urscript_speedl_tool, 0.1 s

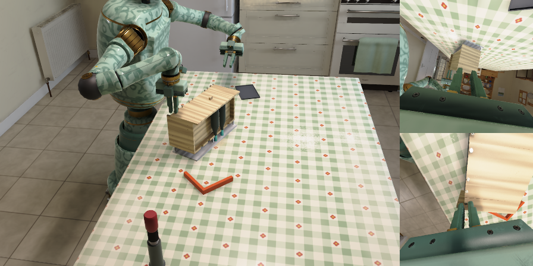R -131 768 1380, 0 100 0, 96 0 -28, 10. L 103 780 1827, -25 48 -84, 96 0 -28, 20. Base. Camera 1723, -2 54 84, 100 4 0

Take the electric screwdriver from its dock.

speedl(in_tool([0.004, -0.002, -0.024, 0.00, 0.00, 0.00]), a=5) # right
rq_move(232) # right
speedl(in_tool([0.000, 0.000, 0.000, 0.00, 0.00, 0.00]), a=5) # left
rq_move(209) # left
set_base([0.000, 0.000, 0.00])
